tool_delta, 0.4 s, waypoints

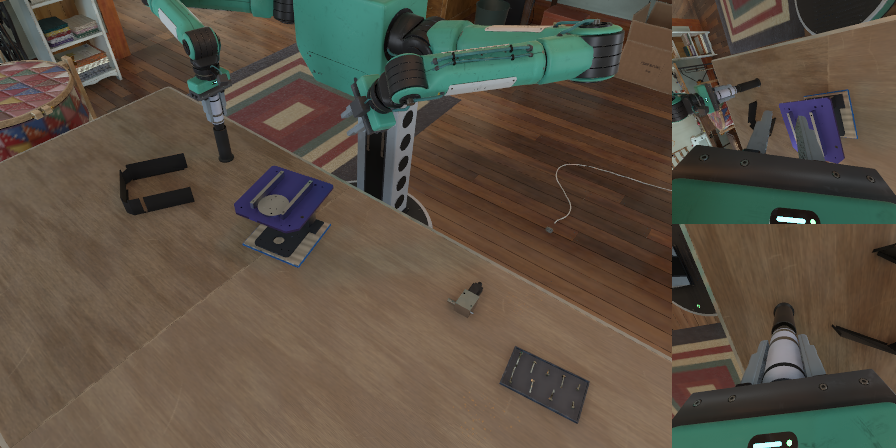R -358 725 1190, 0 100 0, -66 0 -75, 36. L 21 581 907, -49 74 46, 31 64 -70, 31. Base. Camera 883, -1 70 71, 100 2 0

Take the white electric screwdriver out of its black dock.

R500500477500500500490 L500500500
